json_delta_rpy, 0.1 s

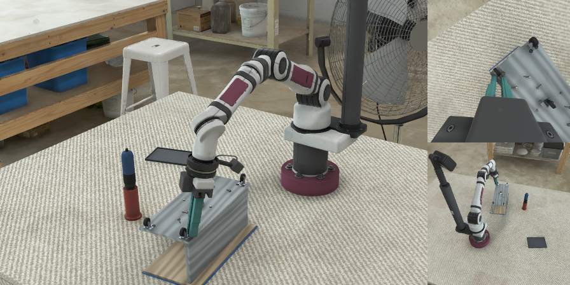R 570 29 141, 15 -11 -98, -59 -81 0, 10. Camera 1475 824 887, -71 -57 -41, -61 79 -3

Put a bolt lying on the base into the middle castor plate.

{"arm": {"position": {"x": -1.1, "y": 0.6, "z": 6.2}, "rotation": {"roll": 0.3, "pitch": 0.0, "yaw": -0.3}, "grip": 0.26}}
